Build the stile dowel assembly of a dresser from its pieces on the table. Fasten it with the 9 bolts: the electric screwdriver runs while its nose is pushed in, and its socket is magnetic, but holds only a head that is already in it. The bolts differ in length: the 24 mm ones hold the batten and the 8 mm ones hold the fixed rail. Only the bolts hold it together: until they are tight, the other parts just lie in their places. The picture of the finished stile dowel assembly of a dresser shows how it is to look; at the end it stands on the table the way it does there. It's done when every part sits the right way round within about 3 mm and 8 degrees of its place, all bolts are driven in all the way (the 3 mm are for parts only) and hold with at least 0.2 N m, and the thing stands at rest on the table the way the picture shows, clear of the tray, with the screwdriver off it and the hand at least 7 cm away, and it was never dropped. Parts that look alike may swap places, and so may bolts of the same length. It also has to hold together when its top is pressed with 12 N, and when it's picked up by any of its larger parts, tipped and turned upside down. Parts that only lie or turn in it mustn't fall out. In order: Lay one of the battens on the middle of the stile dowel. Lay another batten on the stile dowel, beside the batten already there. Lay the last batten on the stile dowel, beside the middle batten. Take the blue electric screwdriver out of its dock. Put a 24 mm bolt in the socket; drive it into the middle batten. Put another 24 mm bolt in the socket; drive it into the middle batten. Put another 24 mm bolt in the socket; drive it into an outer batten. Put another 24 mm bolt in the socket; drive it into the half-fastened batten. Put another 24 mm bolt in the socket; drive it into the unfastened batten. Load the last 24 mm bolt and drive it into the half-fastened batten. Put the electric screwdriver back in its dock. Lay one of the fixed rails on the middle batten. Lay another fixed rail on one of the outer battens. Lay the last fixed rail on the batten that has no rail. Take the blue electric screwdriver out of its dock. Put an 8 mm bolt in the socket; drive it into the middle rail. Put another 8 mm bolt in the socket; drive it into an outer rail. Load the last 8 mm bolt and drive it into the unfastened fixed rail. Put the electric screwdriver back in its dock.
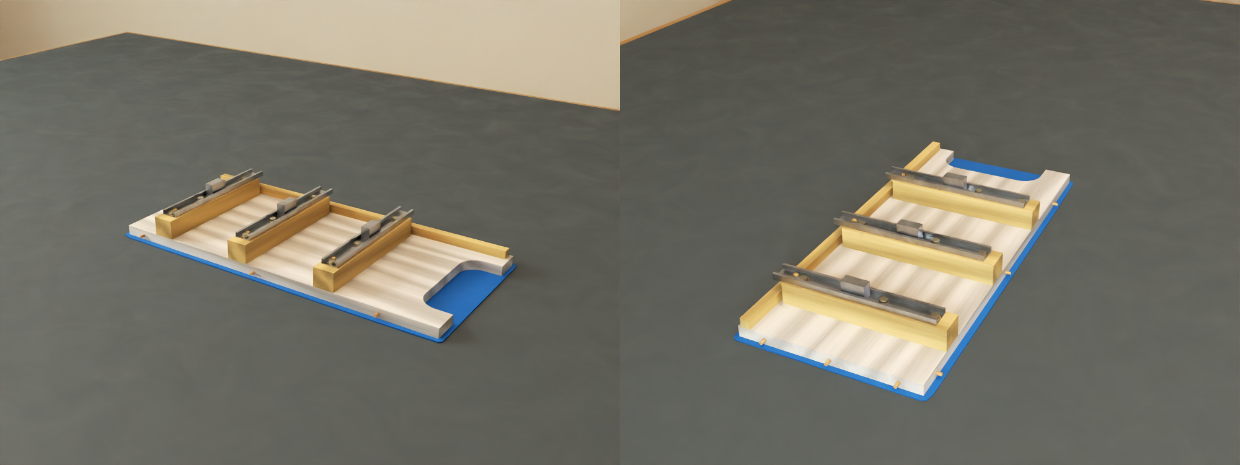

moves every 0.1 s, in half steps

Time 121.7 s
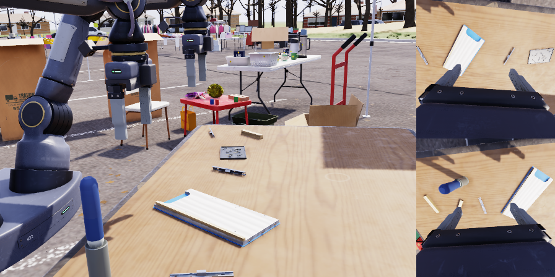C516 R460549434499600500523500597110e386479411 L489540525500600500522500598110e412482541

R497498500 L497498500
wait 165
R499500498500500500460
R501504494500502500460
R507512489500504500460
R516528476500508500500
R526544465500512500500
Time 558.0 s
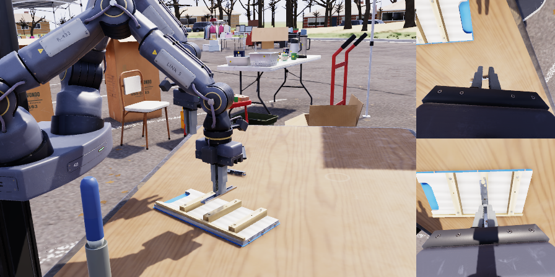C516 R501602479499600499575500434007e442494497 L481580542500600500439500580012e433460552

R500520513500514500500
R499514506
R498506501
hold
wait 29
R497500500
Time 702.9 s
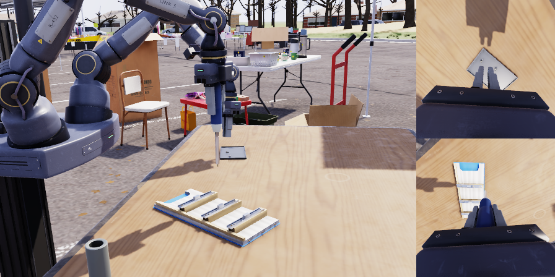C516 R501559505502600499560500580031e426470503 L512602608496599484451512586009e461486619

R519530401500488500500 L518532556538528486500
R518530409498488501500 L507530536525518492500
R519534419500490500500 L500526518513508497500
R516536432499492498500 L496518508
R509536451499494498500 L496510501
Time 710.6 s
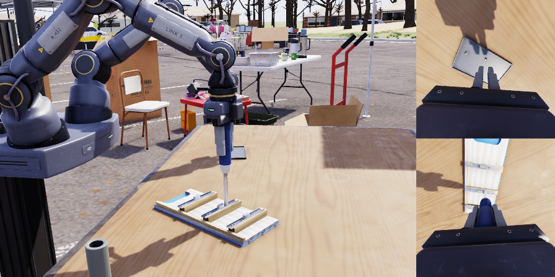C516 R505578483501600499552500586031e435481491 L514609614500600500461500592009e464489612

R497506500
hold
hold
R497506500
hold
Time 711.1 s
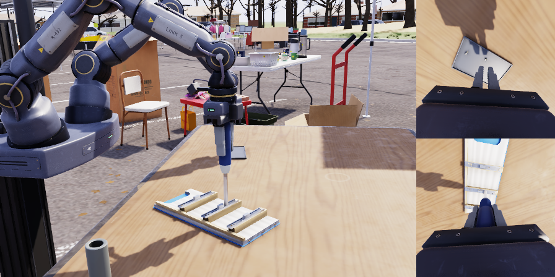C516 R505578483501600499552500586031e435481491 L514609614500600500461500592009e464489612

hold
R497506500
hold
hold
R497508500
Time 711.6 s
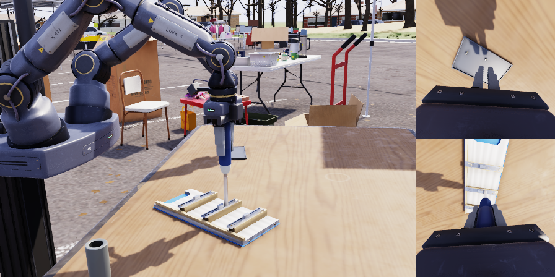C516 R505578483501600499552500586031e435481491 L514609614500600500461500592009e464489612

hold
R497506500
hold
hold
R497506500
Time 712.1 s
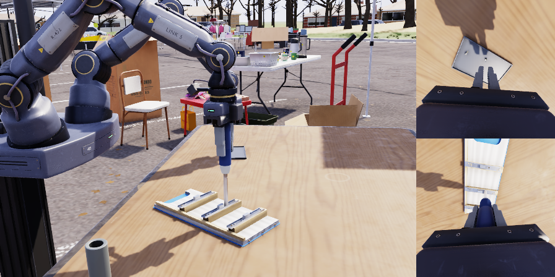C516 R505578483501600499552500586031e435481491 L514609614500600500461500592009e464489612

hold
hold
R497506500
hold
R497508500
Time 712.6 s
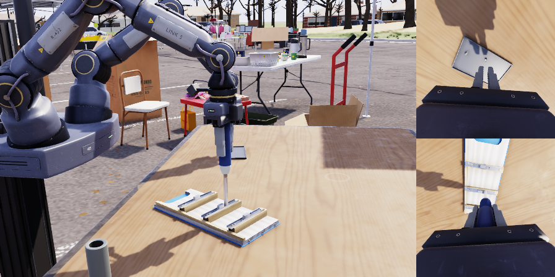C516 R504578483502600499551500586031e435481491 L514609614500600500461500592009e464489612

hold
R497506500
hold
hold
hold
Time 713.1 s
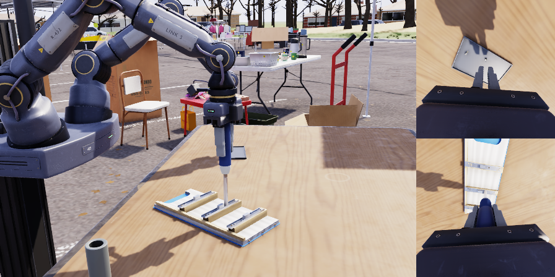C516 R504578483501600499552500586031e435481491 L514609614500600500461500592009e464489612

hold
hold
R497508500
hold
R497506500
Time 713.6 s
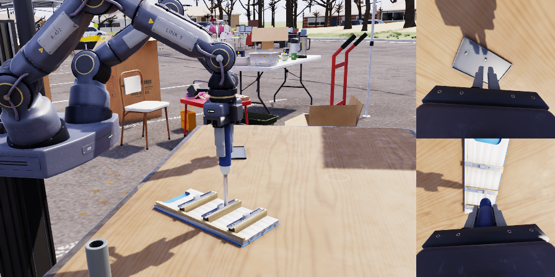C516 R504578483501600499552500586031e435481491 L514609614500600500461500592009e464489612

hold
hold
hold
R497502500
R497496500
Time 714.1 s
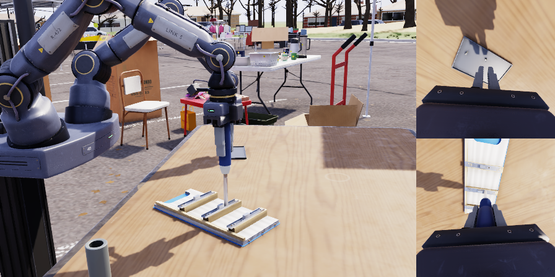C516 R504578483501600499552500586031e435481491 L514609614500600500461500592009e464489612

R497496500
hold
hold
hold
hold
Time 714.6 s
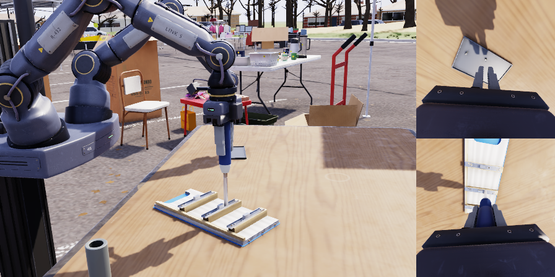C516 R504577483502600499552500586031e435481491 L514609614500600500461500592009e464489612

Re504506492
R497500500500498500500
R499500498500494500500
R499496498500492500500
R497492500500494500500
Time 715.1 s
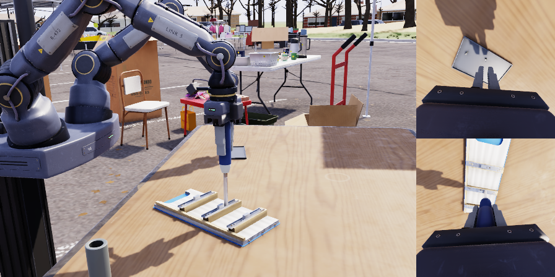C516 R504577483501600499549500587031e435481490 L514609614500600500461500592009e464489612

R497486500
hold
hold
hold
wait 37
R498494501 L497500500
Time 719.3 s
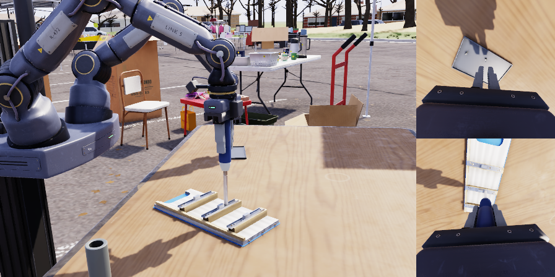C516 R504576483501600499548500588031e434480490 L514609614500600500461500592009e464489612

R497488500 L497504500
R497482500 L499510498
R499476498 L500518500
R500474500 L500526500
R498476501 L497532500
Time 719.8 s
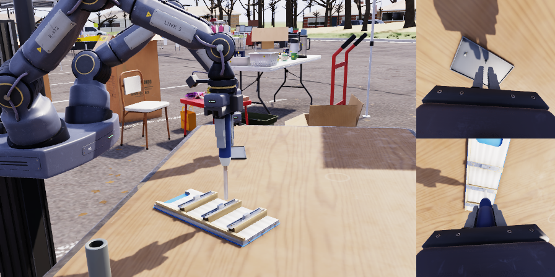C516 R505572483502600499548500588031e433479490 L514613614500600500461500592009e466492612

R496484501 L497528500
R497490500 L497522500
L497516500
L497510500
L497506500
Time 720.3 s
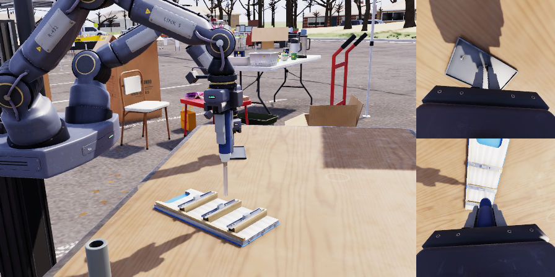C516 R505570483501600499548500588031e432478490 L514619614500600500461500592009e468496612

L499504498
hold
L500502500
hold
hold
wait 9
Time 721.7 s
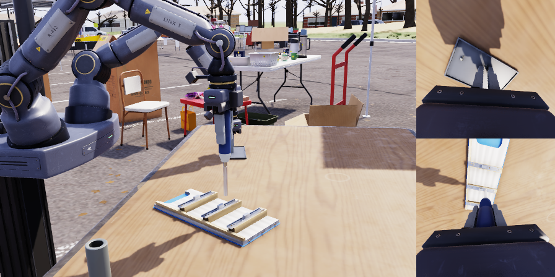C516 R504570483501600499548500588031e433478490 L513619614499600500461500592009e468496612

L500502500502500499497
hold
hold
hold
L497502503499500498497
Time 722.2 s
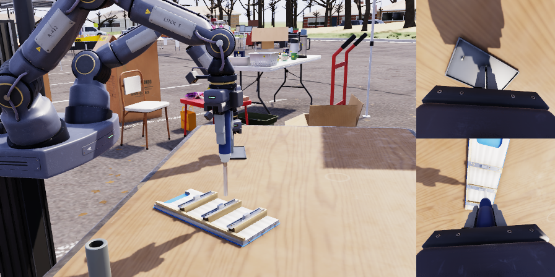C516 R505570483501600499548500588031e433478490 L514619614500600500461500592003e468496612

hold
L497502503500500500500
hold
hold
L497502503500500500504
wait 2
R497494505 L497500503
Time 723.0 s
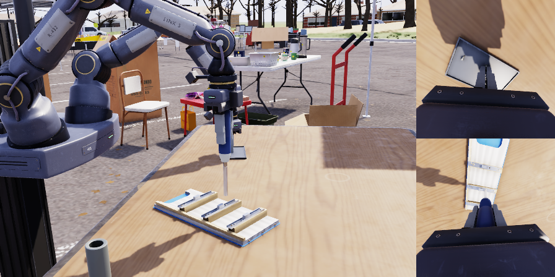C516 R505570483501600499548500588031e432478490 L514619614500600499461501592002e468496612

R496492514500498500500 L497494503
R492482530500496500500 L496484501
R487472550500494500500 L496472495498498501500
R485460570500492500500 L493464485491492502500
R482454585500490500500 L487460469481486505500
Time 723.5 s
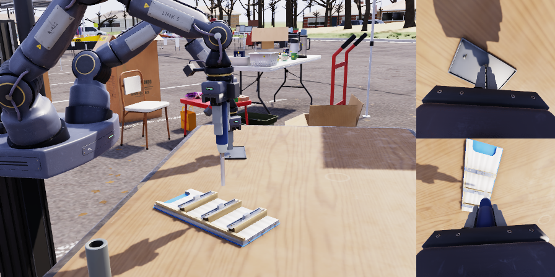C516 R503566493501600499544500590031e430475494 L513615613499600497459502591002e466493613

R483450592500490500500 L479460450468478511500
R482450593500490500500 L474458431457468517500
R480452595500490500500 L471458415450462521500
R479452590502490499500 L468460409447462526500
R478452592502490499500 L468458409448464531500
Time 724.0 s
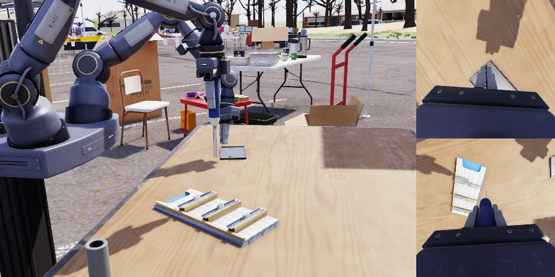C516 R499554517502600499536500593031e424469504 L507605595490591461434524571002e463490624

R477452595500490500500 L467454408446464535500
R479452593500490500500 L465454412448466538500e504524530
R480450592500490500500 L465452412448468541500
R481452589500490500500 L464450410448472544500
R481458581500490500500 L464452413450476547500
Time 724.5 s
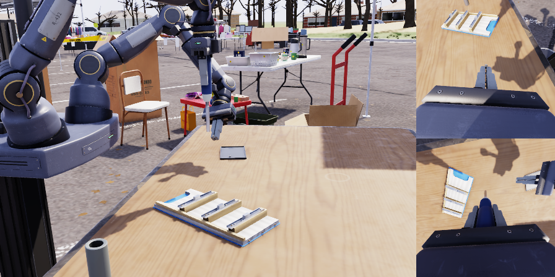C516 R494542541502600499527501596031e421466513 L499593572481558421409521537002e464496632

R484468568502492499500 L468456418455482543500
R487484550502494499500 L473458424461486538500
R492498528501496502500 L477464435472490529500
R496506511 L482472450484494518500
R500504503 L488480463492498509500
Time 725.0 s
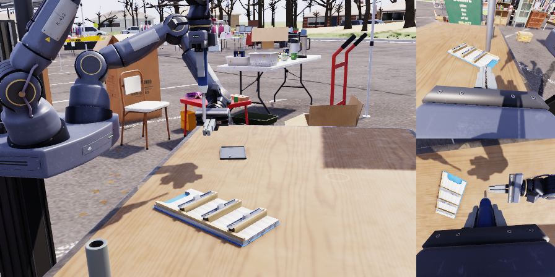C516 R492538553502600499523500597031e421467519 L493584556479528406403501523002e467503634

R499502498 L492490478
L497496490
hold
hold
hold
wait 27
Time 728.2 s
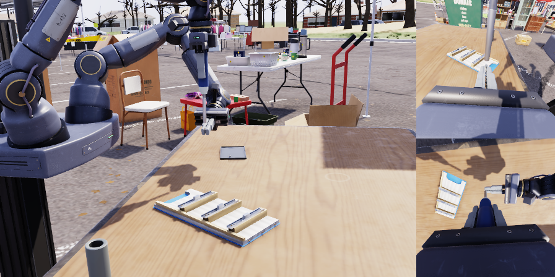C516 R492539553502600499523500597031e421467519 L492582552478525406403499522002e467503633

R496498498500506500500
R496504495502528499500
R498510494502552499500
R498512494502568499500
R496512495502572499500
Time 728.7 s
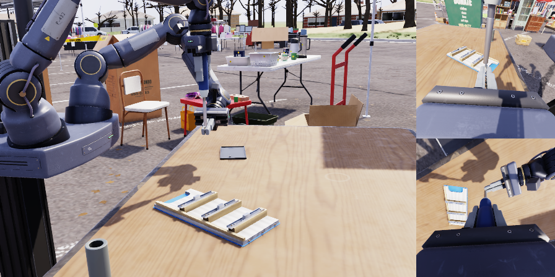C516 R492542552502600499558499582031e421467520 L492582552478525406403499522002e467503633

R495508497502562499500
R495504497500548500500
R496500498500528500500
hold
hold
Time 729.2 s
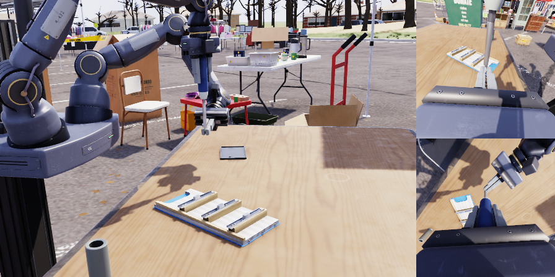C516 R492543552502600499579499561031e419466523 L492582552478525406403499522002e467503633

hold
hold
L497496500497500500500
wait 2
R497500497
hold
R497500497500498500500
R497500497500480500500
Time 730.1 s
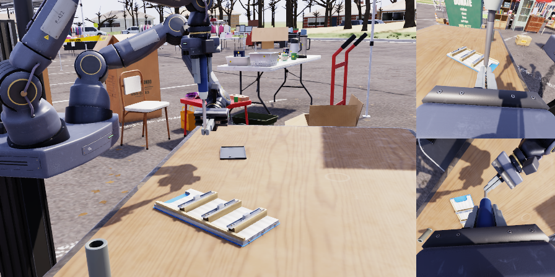C516 R492543552502600499578499563031e419466523 L492582552478524405402500522002e467504633

R497498500499456498500
R497498500497440500500
R498498501497436500500
R498498501498438501500
R498498504498436501500
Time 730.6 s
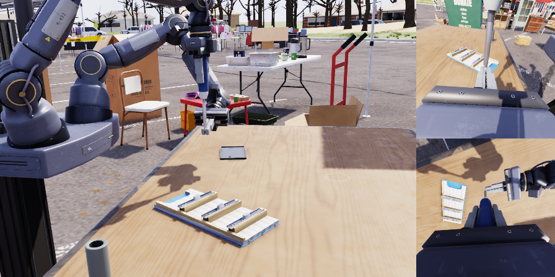C516 R492543552502600499536500593031e421467520 L492582552478524405403500522001e467504633

R497500503498438501500
R496500501500436500500
R496500498500438500500
R497500497498436501500
R499500498497438500500
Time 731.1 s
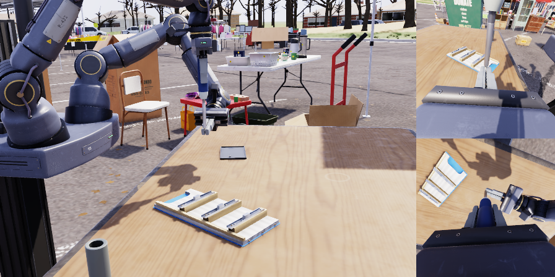C516 R492543553502600500485501599031e423468516 L492582552478524405402500522001e467504633

R497500500499440498500
R497498500499478498500
R499498498500526500500
R499498498502556499500
R497498497502564499500
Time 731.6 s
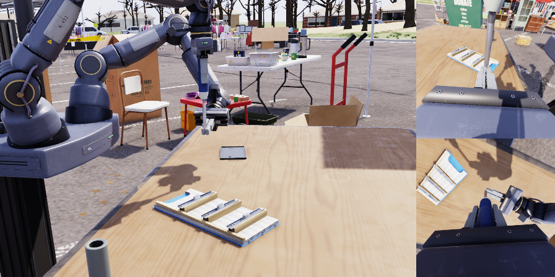C516 R492543553502600499486501599031e423468516 L492582552478524405402500522002e467504633

R496498495502564499500
R496498495502564499500
R497498497502564499500
R497498497502564499500
R497498497502562499500
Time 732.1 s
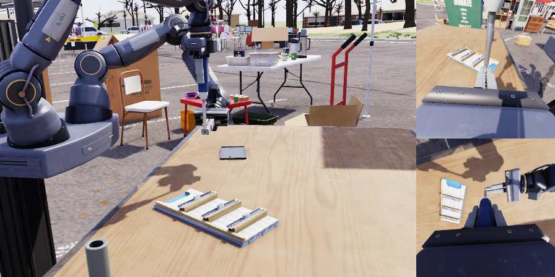C516 R492543552502600499542500591031e421467519 L492582552478524405403500522002e467504633

R497498497502562499500
R497496497502564499500
R496498498502560499500
R496496498499538498500
R496496498499508498500
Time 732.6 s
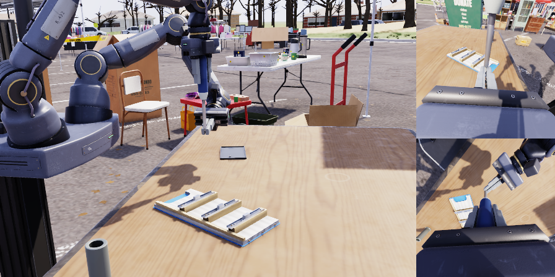C516 R492543552502600499577499564031e420466523 L492582552478524405403500522002e467504633

hold
R497496497500496500500
R497496497
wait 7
L499500498502500499515
L499500498502500499510
hold
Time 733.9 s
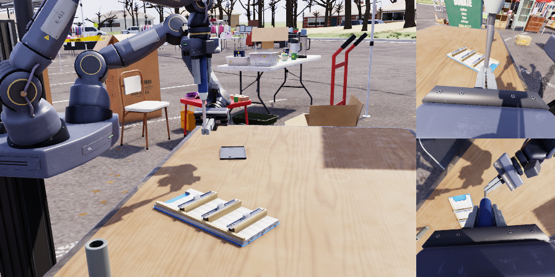C516 R492543552502600499575499566031e420466522 L492582552478524405403500522002e467504633

hold
hold
hold
hold
L497498503
L499498508501500502500
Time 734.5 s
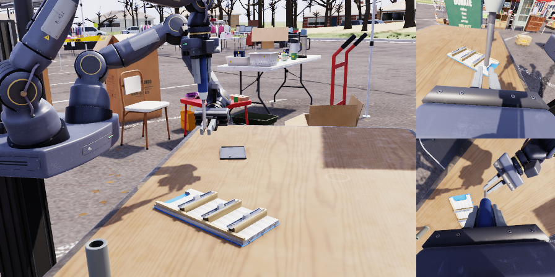C516 R492543552502600499575499566031e420466522 L492582552478525406403500522012e467504633

R497494497 L504500520504498505500
R498492494 L507502530508496506503
R503494482 L511508541520494515500
R510498465500496500500 L513514544532490523500
R519506442500494500500 L516520544544482531500
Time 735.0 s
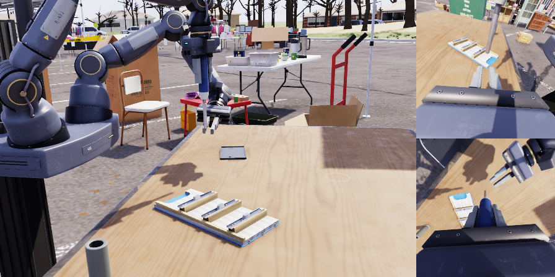C516 R493543549502600499575499566031e420466521 L494584561480535409402487517015e465499633

R525516424500492500500 L517526546551476536495
R528522412500492500500 L517528546554472536500
R530524408500490500500 L517528546555470535500
R530524402499490498500 L518528550555464532500
R529526400499490498500 L517528551556460529500
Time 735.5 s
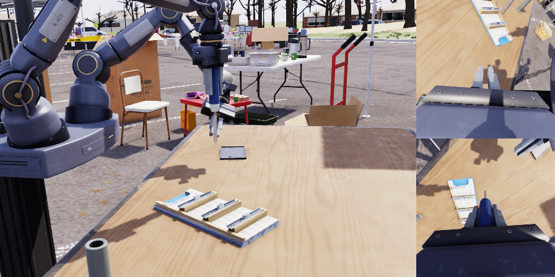C516 R500549527502600499569500572031e425469511 L500591573485568429412458479010e462488622

R529526403500490500500 L517526551553456526500
R531528406500488500500 L517524548552456522500
R530528402500488500500 L520526551552452519500
R530528402499490498500 L521524553551450515500
R533526399499490498500 L521524553550446510500
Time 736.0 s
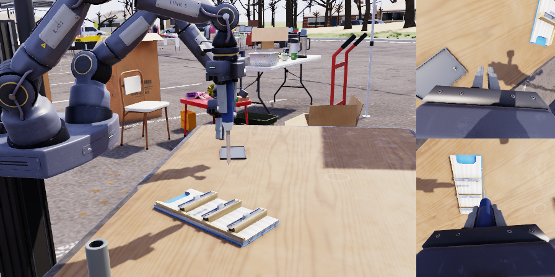C516 R509557502502600499562500579031e432476500 L505598587492592461440465428010e461483605

R534526401500490500500 L520524551549446506500
R534524401500490500500 L517524548545450504500
R533528402499490498500 L514526545540454501500
R530532408499490498500 L511528535531464497500
R524536420500492500500 L506530523520474496500
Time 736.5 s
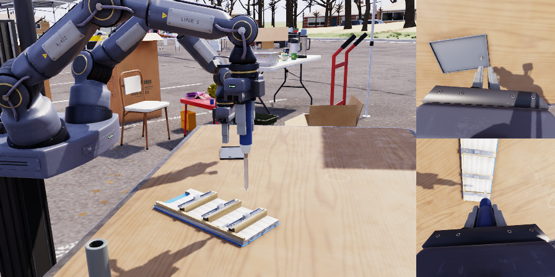C516 R518565476502600499554500584031e441489489 L510605599499600496477496403010e461488585

R518534443500494500500 L502524512512488498500
R510530465 L498516507504496499500
R504520486499498498500 L497508503
R500514497
hold
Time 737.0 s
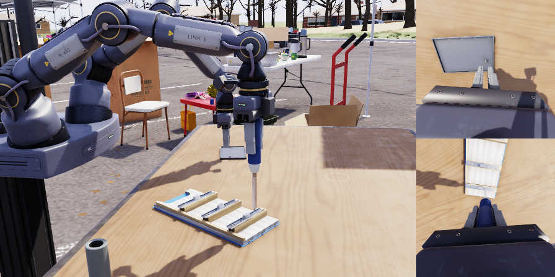C516 R521573468502600499551500586031e444498485 L510609600500600500483500401010e462491582

hold
hold
hold
hold
hold
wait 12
